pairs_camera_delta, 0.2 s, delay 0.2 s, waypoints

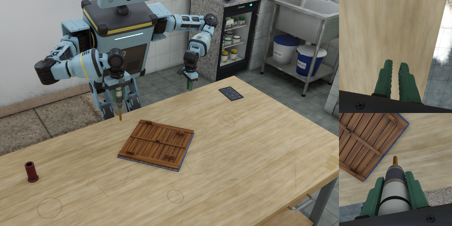R -239 -70 1594, -2 82 57, -82 31 -48, 31. L 122 -153 2075, -2 82 57, -43 -52 74, 12. Base. Camera 1143, 3 -82 -57

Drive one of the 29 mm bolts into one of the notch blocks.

R: position x=+0 y=-1 z=+0 rotation rx=-0.3 ry=+0.4 rz=+0.2 grip=-30 | L: position x=+1 y=+0 z=+0 rotation rx=+0.0 ry=-0.4 rz=-0.1 | base forward=+11 left=+53 turn_left=-0.1
